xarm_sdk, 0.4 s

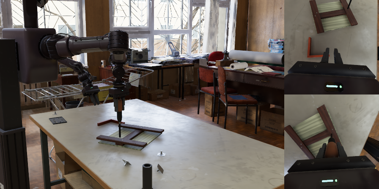R 398 -279 208, 0 -1 -100, -100 0 0, 34. L 507 85 160, 0 -63 -78, -100 1 0, 16. Base. Camera -688 -1566 651, 68 70 -21, 71 -70 0
right.set_servo_cartesian([397.8, -279.1, 208.5, -179.8, -0.3, -89.9])
right.set_gripper_position(267)
left.set_servo_cartesian([506.7, 84.7, 159.9, -179.9, -38.9, -90.4])
left.set_gripper_position(120)
base.move(0.0, 0.0, 0.0)

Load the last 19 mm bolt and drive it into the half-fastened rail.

right.set_servo_cartesian([397.8, -279.4, 197.9, -179.6, -0.4, -89.9])
right.set_gripper_position(0)
left.set_servo_cartesian([506.4, 85.0, 160.1, -179.9, -38.9, -90.5])
